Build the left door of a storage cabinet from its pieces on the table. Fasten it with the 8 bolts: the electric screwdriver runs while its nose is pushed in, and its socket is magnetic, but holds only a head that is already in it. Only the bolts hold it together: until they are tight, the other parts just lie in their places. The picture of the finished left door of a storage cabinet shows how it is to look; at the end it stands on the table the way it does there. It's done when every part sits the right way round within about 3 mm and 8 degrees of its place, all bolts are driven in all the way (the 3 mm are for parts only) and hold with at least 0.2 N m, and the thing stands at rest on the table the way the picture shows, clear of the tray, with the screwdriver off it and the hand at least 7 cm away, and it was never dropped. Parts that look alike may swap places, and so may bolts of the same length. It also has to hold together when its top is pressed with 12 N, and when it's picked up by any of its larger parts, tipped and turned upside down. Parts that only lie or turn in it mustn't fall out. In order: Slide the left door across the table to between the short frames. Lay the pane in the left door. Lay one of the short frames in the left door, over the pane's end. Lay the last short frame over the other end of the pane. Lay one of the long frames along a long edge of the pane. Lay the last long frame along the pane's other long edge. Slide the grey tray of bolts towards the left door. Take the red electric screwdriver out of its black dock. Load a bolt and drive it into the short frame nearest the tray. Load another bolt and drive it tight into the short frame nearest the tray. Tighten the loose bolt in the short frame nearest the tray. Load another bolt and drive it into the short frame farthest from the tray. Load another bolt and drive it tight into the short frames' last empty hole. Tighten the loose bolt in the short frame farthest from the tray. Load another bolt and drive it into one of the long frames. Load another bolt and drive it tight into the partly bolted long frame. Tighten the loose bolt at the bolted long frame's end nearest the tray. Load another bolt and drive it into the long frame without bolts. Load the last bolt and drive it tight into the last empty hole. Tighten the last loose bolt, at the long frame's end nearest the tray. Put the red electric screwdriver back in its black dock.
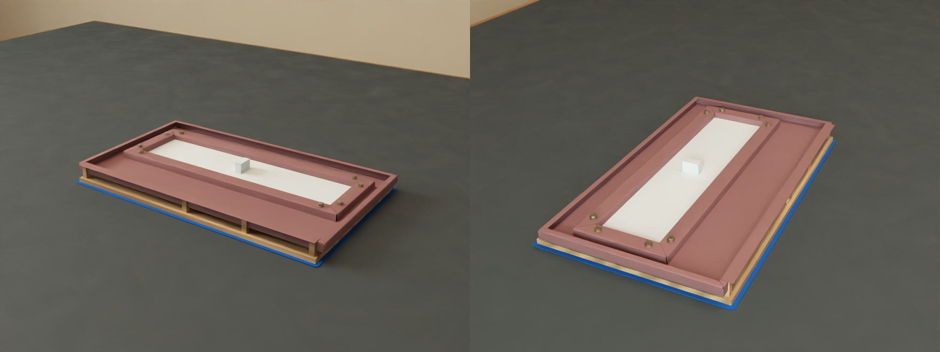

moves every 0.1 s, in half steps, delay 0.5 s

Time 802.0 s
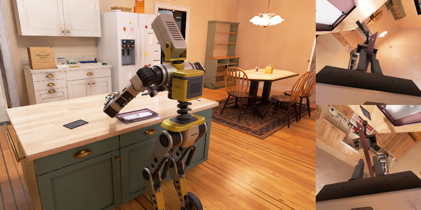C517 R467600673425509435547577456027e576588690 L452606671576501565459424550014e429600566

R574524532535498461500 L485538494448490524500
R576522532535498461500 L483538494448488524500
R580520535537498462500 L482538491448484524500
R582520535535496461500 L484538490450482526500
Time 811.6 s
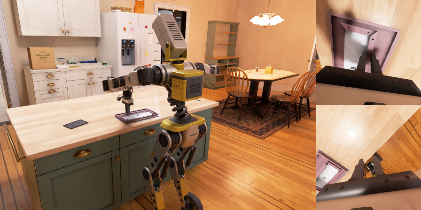C517 R538617703500600500600500507027e609555688 L439643663500600499442501581014e421570596

L500506500
L498504500
L500504500
hold
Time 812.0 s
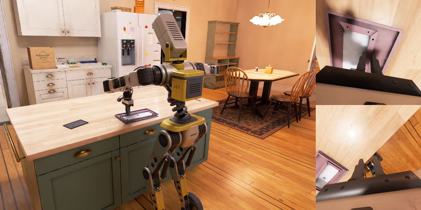C517 R538617703500600500600500507027e609555688 L439645664500600500442500581014e421571596

hold
hold
hold
hold
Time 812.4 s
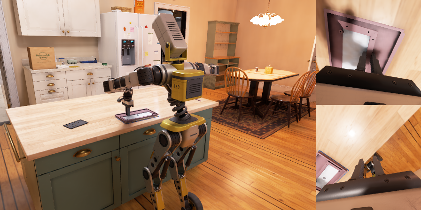C517 R538617703500600500600500507027e609555688 L439646663500600500442500581014e422572596

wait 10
L500500500
L498500501
hold
hold
L500502500
hold
hold
hold
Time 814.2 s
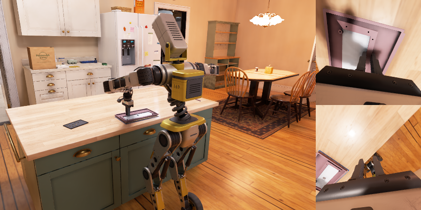C517 R538617703500600500600500507027e609555688 L439646664501600500442501581014e422572596

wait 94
L500502500500500500514
L500502500500500500507
hold
hold
L500496502
L500490502
L499482498
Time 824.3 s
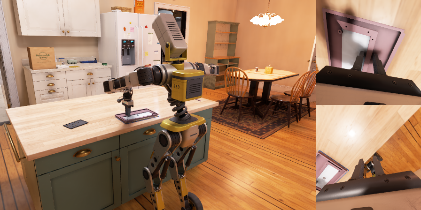C517 R538617703500600500600500507027e609555688 L439647664501600500442501581026e422572596

L498472491
L493468478
L486472459
L479480437500500500503
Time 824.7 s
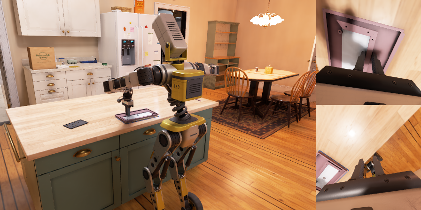C517 R538617703500600500600500507027e609555688 L439646664500600500442500581021e422572597

L473486419
L472490414
L474494423498500500500
L480496441
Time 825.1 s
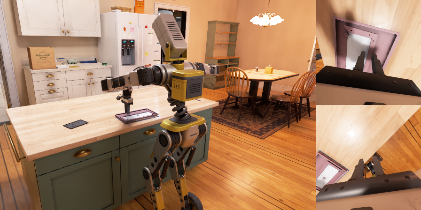C517 R538617703500600500600500507027e609555688 L438640660500600500442500581021e419569594

L487498464
L492498482
L498500493
hold
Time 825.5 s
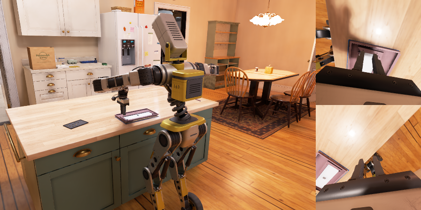C517 R538617703500600500600500507027e609555688 L432637643500600500442500581024e411566578

hold
L500500500
hold
hold
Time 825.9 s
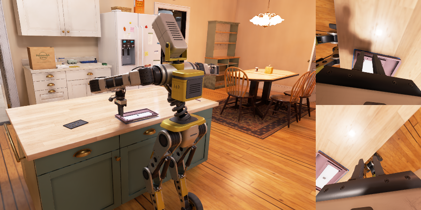C517 R538617703500600500600500507027e609555688 L430636636500600500442500582024e409565569

R502500500 L501500502 B500500496
R508500500500502500500 L504500507 B500500489
R519500499500504500500 L509500515500504500500 B500500481
R525500498500506500500 L512500519500506500500 B500500474
R526500496500506500500 L513498522500506500500 B500500467
R526500496500506500500 L513498522500506500500 B500500461
R526500496500506500500 L513500520500506500500 B500500455
R524500494500506500500 L514500518500506500500 B500500448
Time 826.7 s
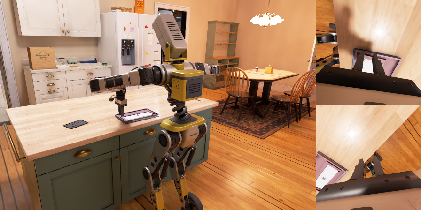C517 R541617703500600500600500504027e611555686 L431637638500600499443501582024e409565571

R523500491500506500500 L514500516500506500500e509494521 B500500442
R521500491500506500500 L517500515500506500500 B500500438
R518502492500504500500 L513500514502504500500 B500500434
R516502494500504500500 L514500512502504500500 B500500429
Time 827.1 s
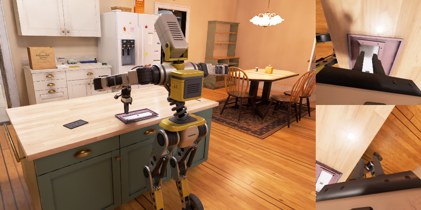C517 R558617700500600500600500490027e625553674 L440636652500600499456501590024e410566588

R515500491500504500500 L512500509500504500500 B500500425
R513500491500504500500 L513500507500504500500 B500500423
R510500492 L511500505 B500500421
R508500494500502500500 L507500504500502500500 B500500419
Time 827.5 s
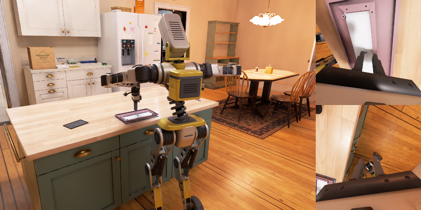C517 R583617691500600500595500469027e642550652 L457636670500600499476501597024e415565613

R506500493 L508500502 B500500418
R503500495500502500500 L506498501500502500500 B500500418
B500500418
B500500419
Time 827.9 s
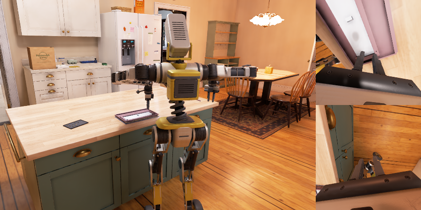C517 R609617675500600500584500445027e656549621 L482637686500600499502501600024e428566641

R500500502 L498500500 B500500421
R499500504 L496500499 B500500423
R498498508498498500500 L492500500502498500500 B500500426
R498498510 L489502501 B500500430
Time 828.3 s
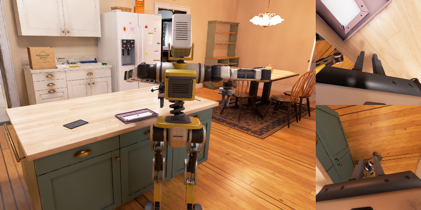C517 R631617650500600501566501425027e662548587 L511636695500600499528501596024e448566665

R495500511500496500500 L489502501500498500500 B500500434
R495500513 L487500501500496500500 B500500438
R496500515500496500500 L485498502500496500500 B500500443
R497500518500496500500 L482500506500496500500 B500500449
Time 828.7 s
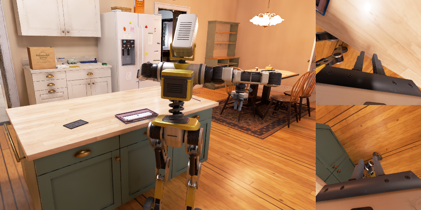C517 R644617624500600501546501411027e659548555 L539636696500600499551501586024e470566683

R496500522500496500500 L482500506500494500500 B500500456
R498500522500494500500 L480500507500494500500 B500500462
R498500524500494500500 L480500507500494500500 B500500468
R498500524500494500500 L480500507500494500500 B500500475
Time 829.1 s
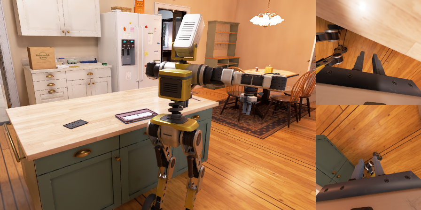C517 R650617603500600500529500404027e652549531 L560636693499600500566500575024e490566694

R500500525500494500500 L477500509500494500500 B500500483
R499500527500494500500 L475500510500494500500 B500500490
R497500528500494500500 L475502510498494500500
R498500524500494500500 L480502507498494500500
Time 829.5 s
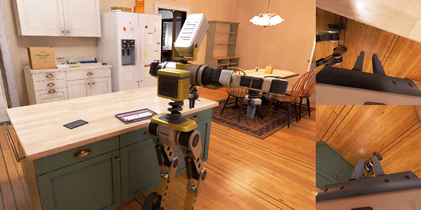C517 R652617590500600500519500402027e646551519 L572636689499600500573500568024e502566699

R499500518500496500500 L484500504500496500500
R499500510 L491498504
R499500504500498500500 L496500501
hold
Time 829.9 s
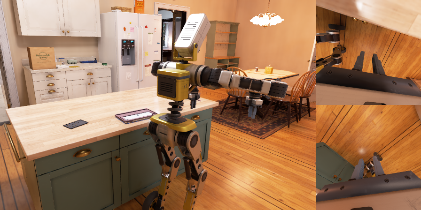C517 R652617589500600500518500402027e645554517 L573636689499600500574500567024e504565701

hold
hold
hold
hold
